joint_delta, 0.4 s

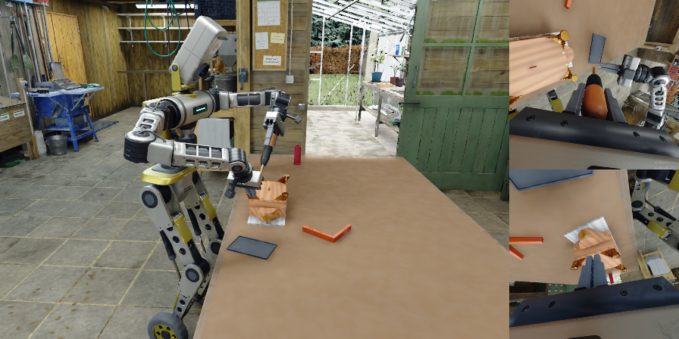R joints 76 67 -89 101 -62 60 -68, 426 -211 155, 1 63 -78, -100 1 -1, 2. L joints 92 29 -85 99 -69 58 59, 432 -48 291, -3 -66 -75, -9 -74 66, 34. Torso joints 412. Base. Camera 850 -1301 646, -34 88 -32, 93 36 0

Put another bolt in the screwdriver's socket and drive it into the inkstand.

R486488494510486462533498 L497497498501496495502490 B500500500
